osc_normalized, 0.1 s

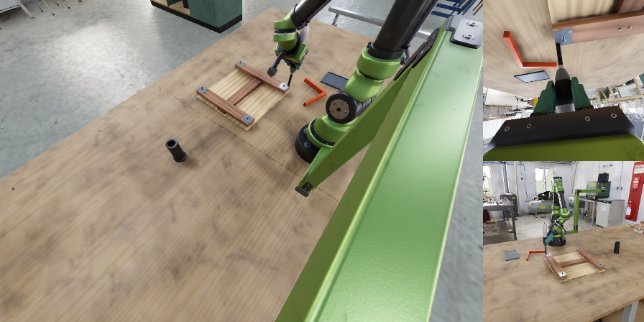R 247 -185 145, 1 -68 -73, 100 1 0, 32. Camera 19 449 527, 29 -37 -88, -79 -61 0

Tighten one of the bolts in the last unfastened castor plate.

[0.000, 0.000, 0.000, 0.000, 0.000, 0.000, 0.52]
